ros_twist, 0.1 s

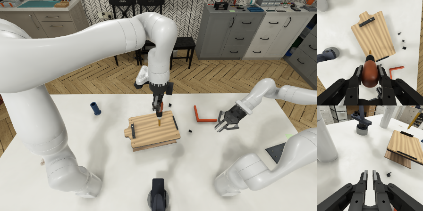R 315 -335 901, -42 72 -56, 79 59 17, 12. L 316 -6 1103, 0 0 -100, 98 -22 0, 34. Camera -84 -1 1581, 63 -1 -77, -1 -100 0

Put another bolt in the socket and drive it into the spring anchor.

right_twist: {linear: {x: -0.055, y: -0.223, z: -0.041}, angular: {x: -0.41, y: -0.54, z: 0.40}}
right_gripper: {position: 0.012}
left_twist: {linear: {x: -0.025, y: 0.208, z: -0.030}, angular: {x: 0.05, y: 0.01, z: -0.38}}
left_gripper: {position: 0.000}
